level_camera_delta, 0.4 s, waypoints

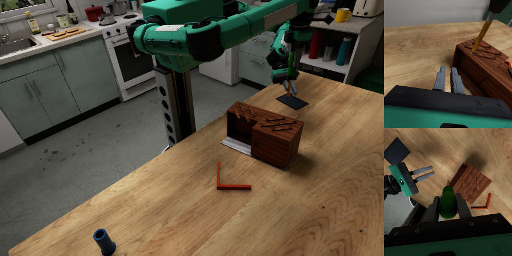R 349 403 878, 1 100 0, 5 0 -100, 34. L 391 579 943, 15 43 -89, -99 2 -16, 11. Base. Camera 1544, -6 61 79, 100 10 0

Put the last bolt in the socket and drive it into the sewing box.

R363512494500500500466 L519480545552505505500 B500500500
